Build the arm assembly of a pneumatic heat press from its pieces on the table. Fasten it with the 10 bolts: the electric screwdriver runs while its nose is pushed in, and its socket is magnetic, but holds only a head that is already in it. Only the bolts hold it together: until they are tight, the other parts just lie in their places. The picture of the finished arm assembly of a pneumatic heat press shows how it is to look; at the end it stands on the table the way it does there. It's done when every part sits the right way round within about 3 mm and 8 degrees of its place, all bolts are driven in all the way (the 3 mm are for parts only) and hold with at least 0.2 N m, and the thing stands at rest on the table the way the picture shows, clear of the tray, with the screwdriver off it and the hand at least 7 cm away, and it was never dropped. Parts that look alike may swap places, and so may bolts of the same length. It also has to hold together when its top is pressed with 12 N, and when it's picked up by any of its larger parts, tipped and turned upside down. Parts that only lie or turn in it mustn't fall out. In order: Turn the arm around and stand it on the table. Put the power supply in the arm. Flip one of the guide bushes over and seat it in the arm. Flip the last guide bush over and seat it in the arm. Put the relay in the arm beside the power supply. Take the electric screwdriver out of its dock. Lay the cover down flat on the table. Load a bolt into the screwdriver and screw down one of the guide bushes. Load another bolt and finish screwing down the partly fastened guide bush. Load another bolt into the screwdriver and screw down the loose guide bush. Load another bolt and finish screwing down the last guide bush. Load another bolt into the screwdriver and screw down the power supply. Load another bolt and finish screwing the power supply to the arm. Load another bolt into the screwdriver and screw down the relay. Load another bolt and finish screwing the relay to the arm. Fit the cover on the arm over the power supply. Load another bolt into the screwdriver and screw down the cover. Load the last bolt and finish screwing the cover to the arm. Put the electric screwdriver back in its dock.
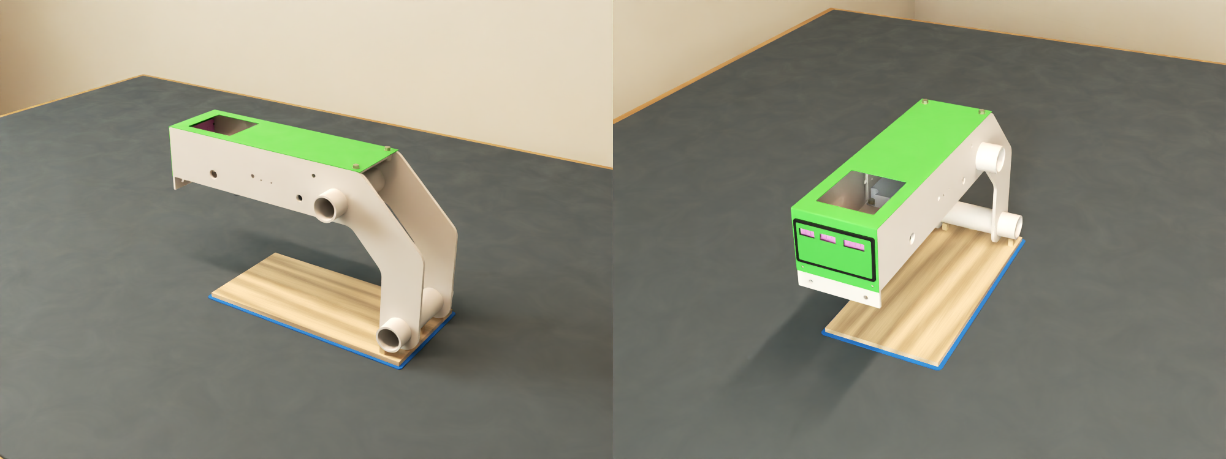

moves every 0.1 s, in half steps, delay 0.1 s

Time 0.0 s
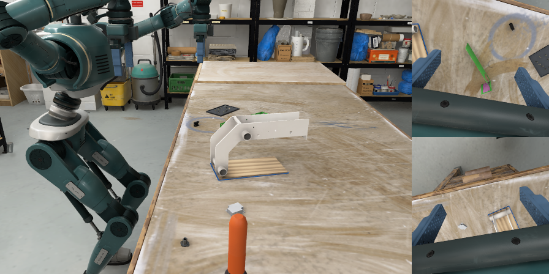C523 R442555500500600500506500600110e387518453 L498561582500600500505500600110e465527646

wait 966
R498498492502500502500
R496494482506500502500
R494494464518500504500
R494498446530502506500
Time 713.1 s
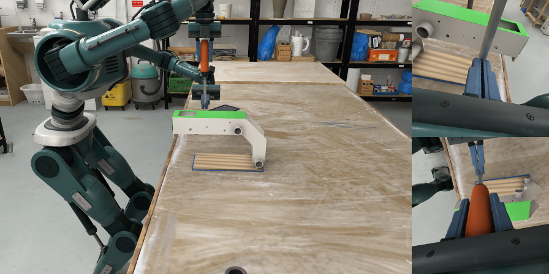C523 R501559557501600500600499504029e472519489 L500601557495524403400499505002e454578667

hold
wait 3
R500502502500506500500
R500502502500520500500
R500500502500536500500
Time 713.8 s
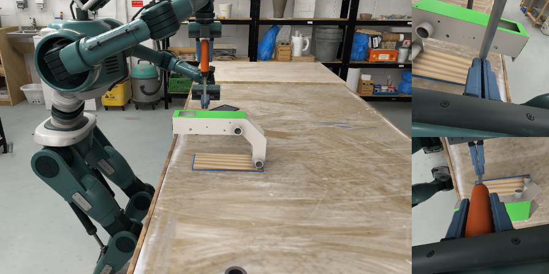C523 R501559557501600500600499502029e471518489 L499601557495524403400499505002e454578667

R498500502500552500500
R498500500500562500500
R498500498500564500500
R500502496500564500500 L500498500
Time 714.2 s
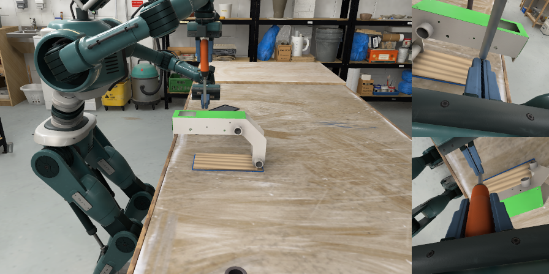C523 R501559557501600499593499464029e471516489 L499601557495524403400499505002e454578667

R502502498500564500500
R502500500500564500500
R502500502500566500500
R500502502500566498500
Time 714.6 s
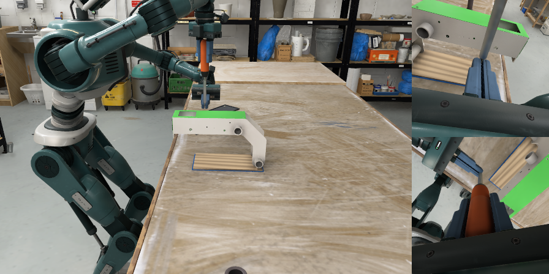C523 R501559557500600499567500426029e470514489 L500600557495524403400499505002e454578667

R498502502500564498500e490482504
R498500502500564500500
R498498500500564500500
R500500500500558500500
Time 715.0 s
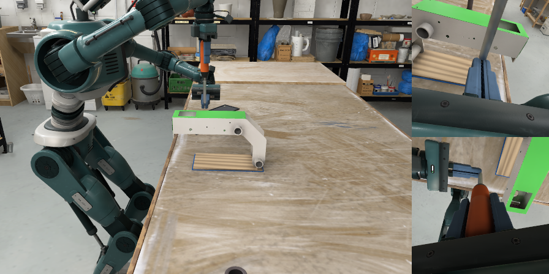C523 R500559557500600499525499403029e468511490 L499600557495524403400499505002e454579667

R500500500500546500500
R500500500500532500500
hold
hold
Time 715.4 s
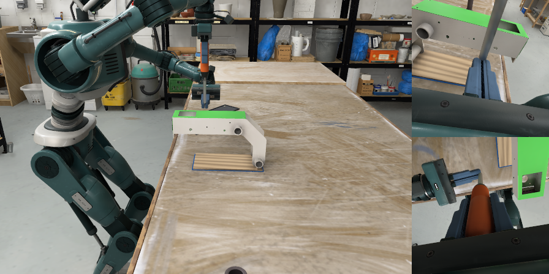C523 R500559557500600499496499400029e467510490 L499600557495524403400499505001e454579667

R500500500500500500500
hold
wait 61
L500500500500500500514
L500500500500500500507
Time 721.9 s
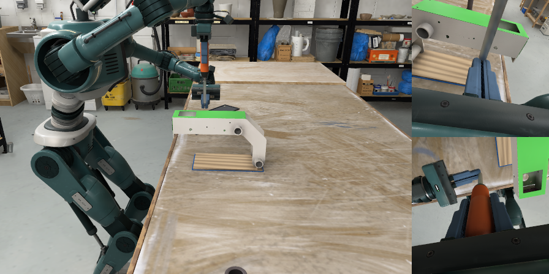C523 R500559557500600499495499400029e467510490 L500600557495524403400499505002e454579667

R500498500
R500494500
R502486500
R508472496 L500502506
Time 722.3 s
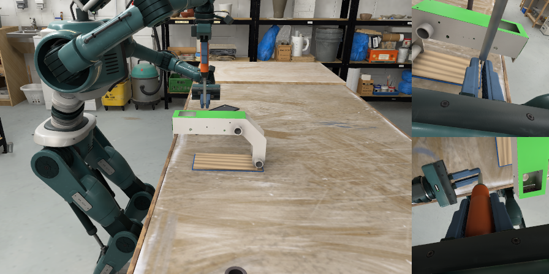C523 R500559557500600499495499400029e467510490 L500600557495524403400499505007e454579667

R514458488 L500504514
R528450474 L502508532504498502500
R542448460 L505512552510498506506
R557454449 L509516572516496510500
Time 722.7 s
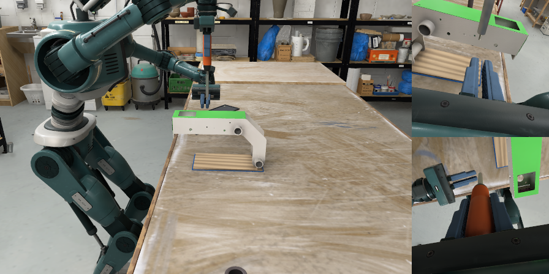C523 R505550553500600499495499400029e466508490 L500602562496525403400498504007e451577670

R565464443 L513520588524494516500
R569478439 L515524600532492520500
R571492437 L521524606536488524500
R569510439 L523524608536486524500
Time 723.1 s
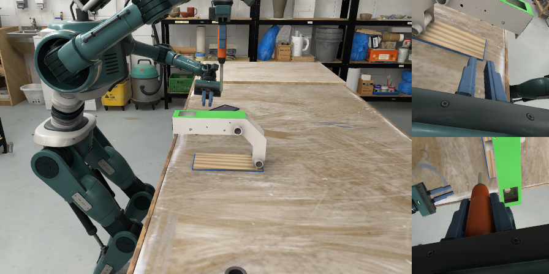C523 R519544541499600499495499400029e467510491 L503606581496543410401485497013e447568678

R561528445 L523524606536486522500e488456518
R544538458 L523522606538484522500
R530540470 L523518606538482520500
R514532484 L523518610538480520500
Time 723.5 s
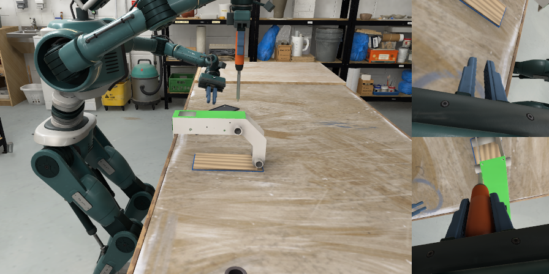C523 R530550530499600499495499400029e470514490 L507610604497564424406471480013e444560681

R506522494 L523518612538478518500
R500510500 L521518614538478516500
L521520614538478514500
L521522612536476514500
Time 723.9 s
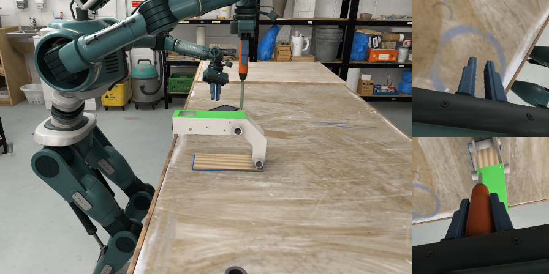C523 R531554529500600499495499400029e470516489 L512614628498582443415468457013e443556682

L523524610536474512500
L523526610538474510500
L523526610538474508500
L521528610538472506500e514490492
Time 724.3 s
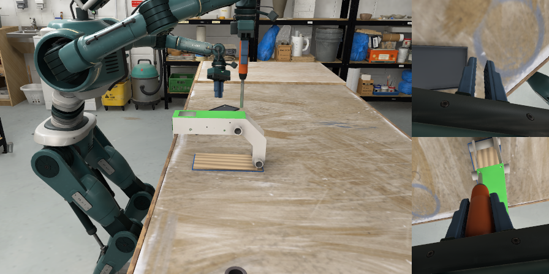C523 R531554529500600499495499400029e470516489 L516619652498594466428475435013e445555681

L521532608536472504500
L521542596534474502500
L521552580530478502500
L517550554522484500500
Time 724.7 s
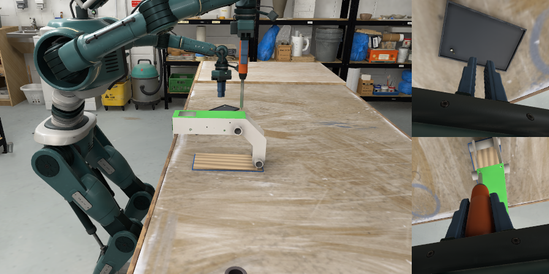C523 R531554529500600499495499400029e470515488 L520626673499600491444492418013e449556678

L510546532514490498500
L506536516508496498500
L502522506
hold
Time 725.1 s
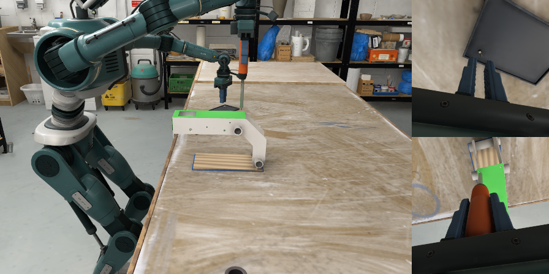C523 R531554529500600499495499400029e470515488 L522635680499600500450499414013e452558676

L500504498
hold
hold
hold
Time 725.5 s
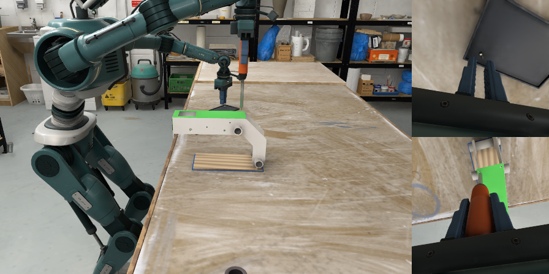C523 R531554529500600499495499400029e470515488 L522636680500600500449500414013e452558676

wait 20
R502500500 L504502498
R504502500 L508504494500498500500
R506506500 L512508492
R504506500 L510508496
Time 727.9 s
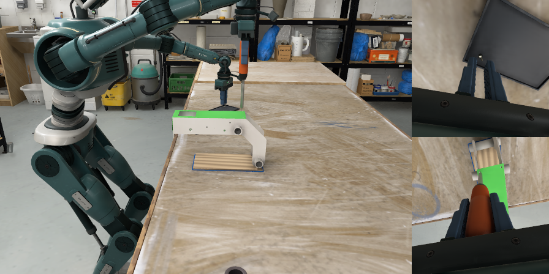C523 R532555529500600499496499400029e471516489 L523636679500600500450499413013e453559675

R502502500 L508508498
R500500500 L504508500
R500502500 L500510500
R500504500 L500508500
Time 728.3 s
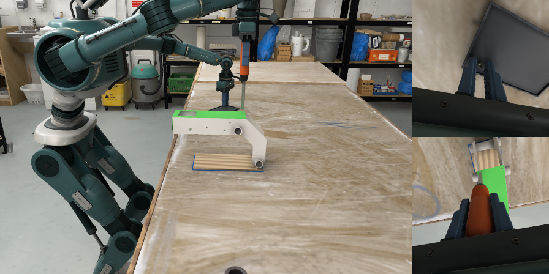C523 R532556529500600499495499400029e471516489 L525638679500600500450499413013e455560673

R500504500 L500506500
L500504500
hold
hold
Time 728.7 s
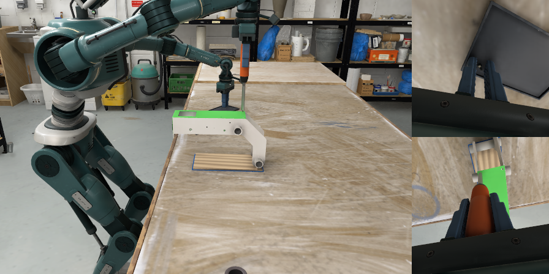C523 R533557529500600499495499400029e471517489 L525639679500600500450499413013e455561673

R500498500
hold
hold
hold
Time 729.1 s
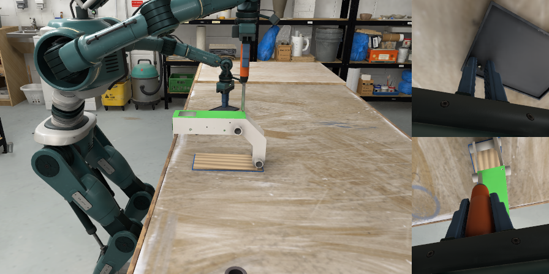C523 R533557529500600499495499400029e471517489 L525639679500600500450499413013e455561673

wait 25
R500500500
R500502500 L500500500500500500487
R498504500
L500500500502498500500
hold
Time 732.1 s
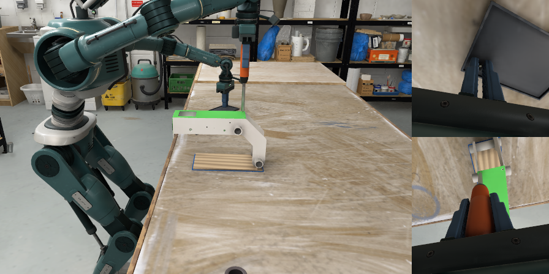C523 R532557529500600499495499400029e471517488 L525639679500600500450500413006e455561673

R500502500 L500500500500500500500
hold
hold
L500498500
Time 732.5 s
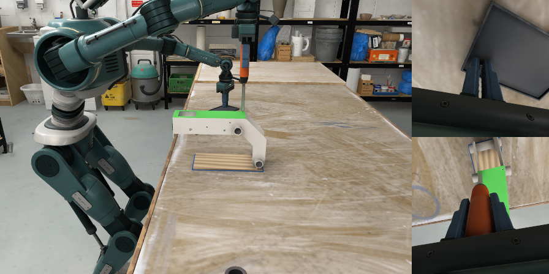C523 R532557529500600499495499400029e471517488 L525639679500600500451500413006e455561673

L500496498
L502486496
L504482490500496500500
L510488480500492500500
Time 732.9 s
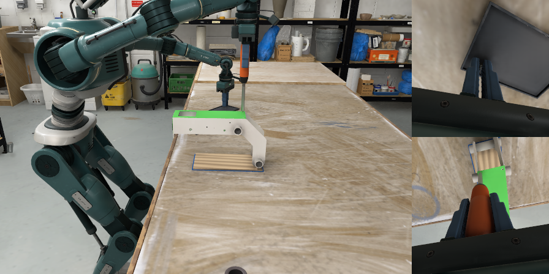C523 R532557529500600499495499400029e471517488 L525637678500600500452500413006e455560673

L512498476500492500500
L508510484
L502516494500498500500
L500514500
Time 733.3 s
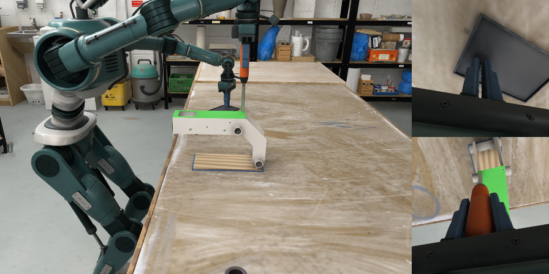C523 R532557529500600499495499400029e471517488 L527638674499600500455500411006e456561672

L500506500500500500514
L500502500500500500504
hold
hold
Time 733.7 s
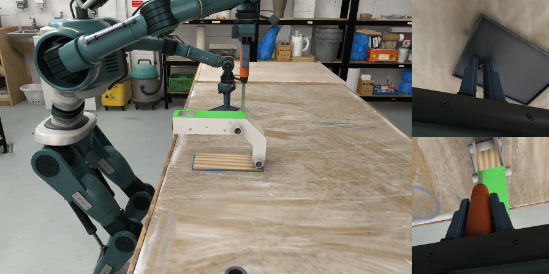C523 R532557529500600499495499400029e471517488 L527639674500600500455500411010e456561672

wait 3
L498500500
L496500502
L490500506
L488502508
L488500506
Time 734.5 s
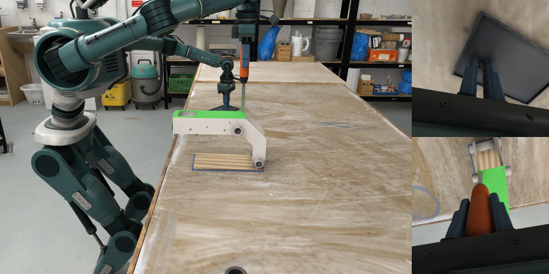C523 R532557529500600499495499400029e471517488 L525639675500600500455500411010e455561673

L492500502
L496500502
hold
hold
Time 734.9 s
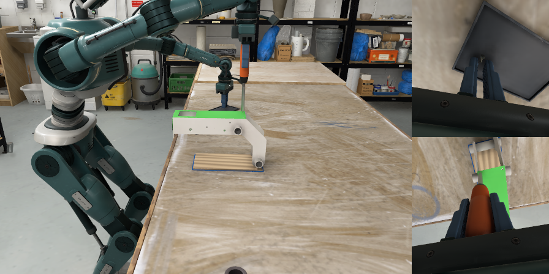C523 R532557529500600499495499400029e471517488 L524639676500600500455500411010e454560674

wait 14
L502500500
R498502500 L502502500500500500490
L502502500
hold
hold
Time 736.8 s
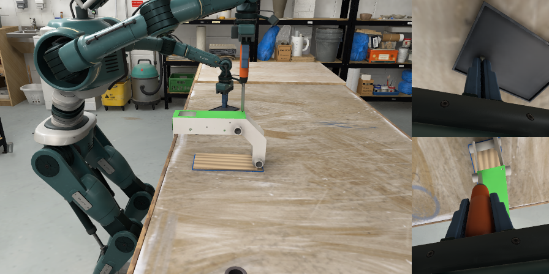C523 R532557529500600499495499400029e471517488 L524639676500600500455500411002e454561674

hold
R502500500
L502500500
L502498500
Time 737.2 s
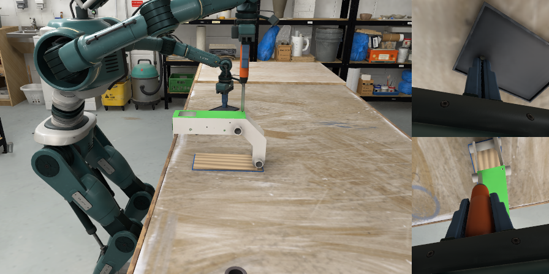C523 R532557529500600499495499400029e471517488 L524639676499600500455500411002e454561674

L500488498
L498468494498502500500
L494452482492506500500
L490442454480516500500
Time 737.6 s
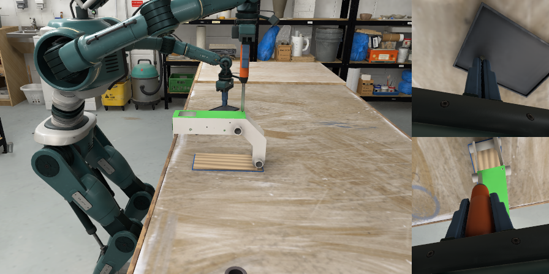C523 R532557529500600499495499400029e471517488 L524634674500600498453498412002e453558675

L485444426472524500500
L479450408468528498500
L473456398466528498500
L473462390464528496500
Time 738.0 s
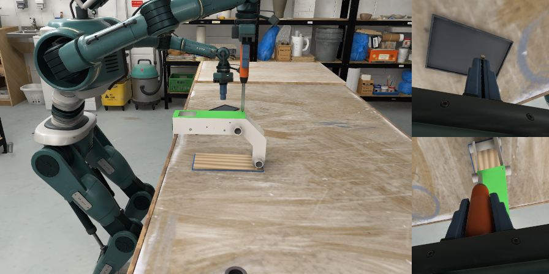C523 R532557529500600499495499400029e471517488 L520623656499597477437481424002e448556679

L475466386462528494500
L475470386462528492500
L477474392464526490500e494504504
L475474390464526488500
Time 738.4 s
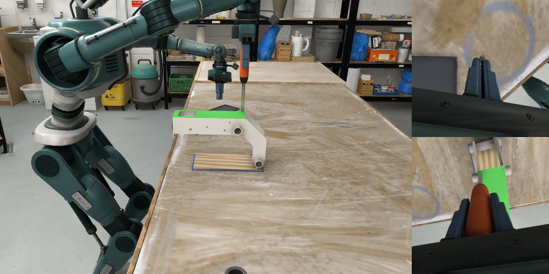C523 R532557529500600499495499400029e471517489 L515616632498588453423468445002e446557680

L475472392464526486500
L475474390464524484500
L477476386462522482500
L477476388462520482500
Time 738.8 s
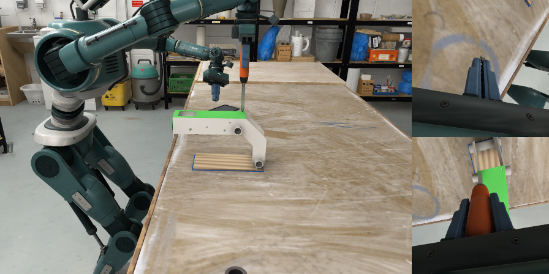C523 R532557529500600499495499400029e471517489 L510611612497575434412467466002e445559680

L477476392464520480500
L475474390464518478500
L473474392464518478500e512528482
L475476392464516478500
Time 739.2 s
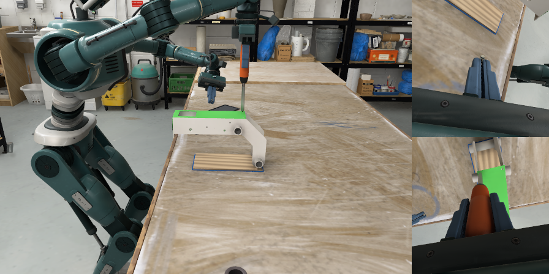C523 R532557529500600499495499400029e471517489 L504606586496554416403476490002e448566677

L477478394464514476500
L477482396462512476500
L481484408466508476500
L487486424472506480500
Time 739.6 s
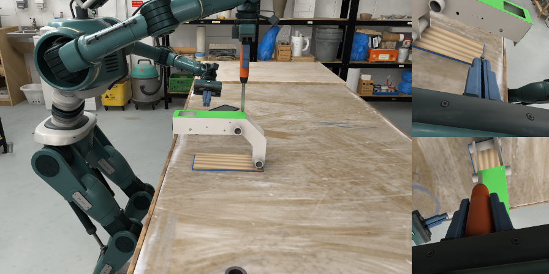C523 R532557529500600499495499400029e471517488 L500602564495531405400493502002e451577670

L495490448482504488500
L498496476492502494500
hold
hold
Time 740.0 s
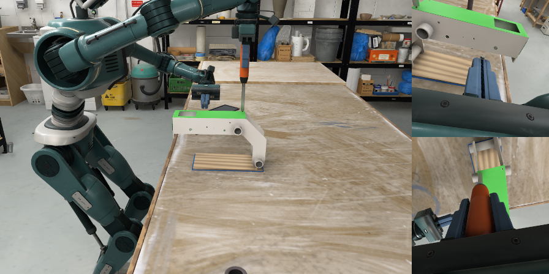C523 R532557529500600499495499400029e471517488 L499600557496524403400500505002e452581666

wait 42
R500502500
R500504500
R500506500
R500510500
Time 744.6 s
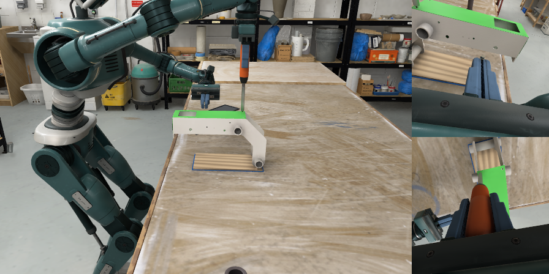C523 R532557529500600499495499400029e471517488 L499600557495524403400500505002e452581666

R500512500
hold
R502510500
hold
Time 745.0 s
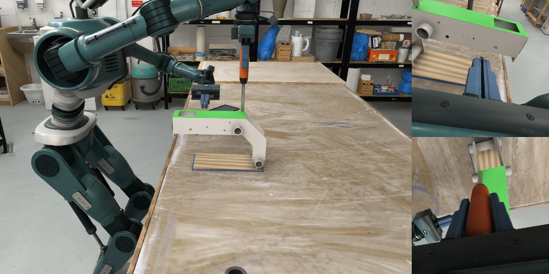C523 R532558529500600499495499400029e471517488 L499600557495524403400500505002e452581666

R502512500
hold
R502512500
hold
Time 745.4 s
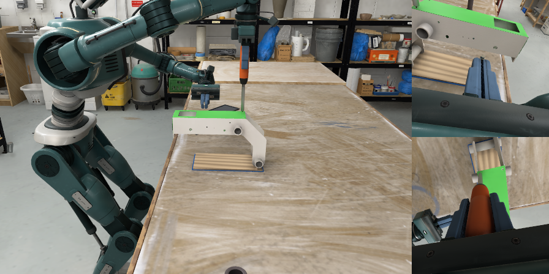C523 R532558529500600499495499400029e471517488 L499600557495524403400500505002e452581666

hold
hold
R502512500
hold
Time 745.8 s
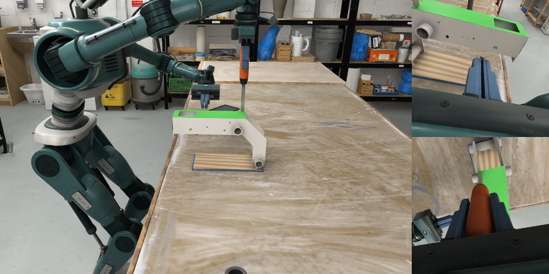C523 R532558529500600499495499400029e471517488 L499600557495524403400500505002e452581666

R502512500
R502512500
hold
R502512500
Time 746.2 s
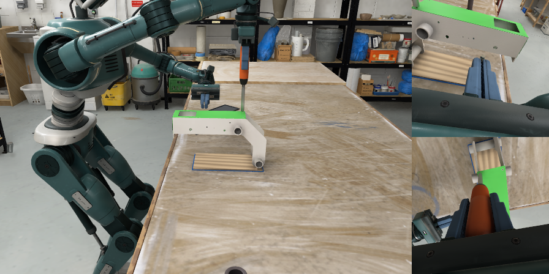C523 R532559529500600499495499400029e471517488 L499600557495524403400500505002e452581666

R502514500
hold
hold
R502512500
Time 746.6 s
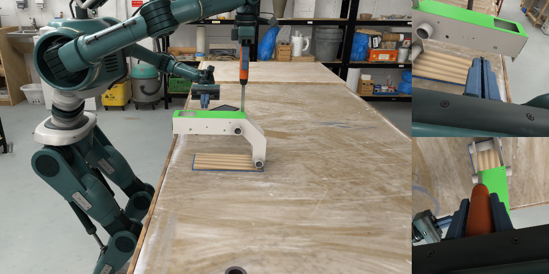C523 R532559529500600499495499400029e471517488 L499600557495524403400500505002e452581666

hold
hold
hold
hold
